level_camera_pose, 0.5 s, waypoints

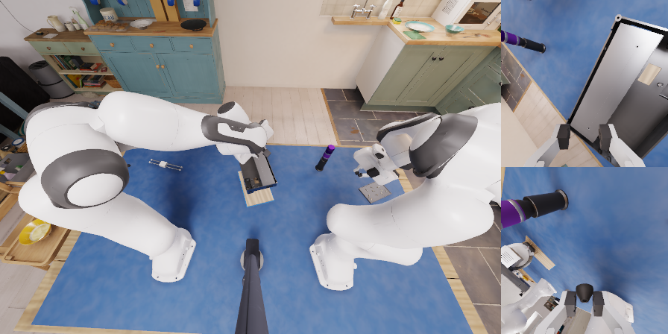R 525 730 451, -55 83 3, 72 49 -49, 18. L 43 640 510, 45 89 3, -70 37 -61, 33. Camera 901, 0 83 55, 100 0 0
R631683363445583503572549451018 L511660377545589503430537439033

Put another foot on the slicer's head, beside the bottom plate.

R587665378424564507560575471014 L508655384572567483453529417033
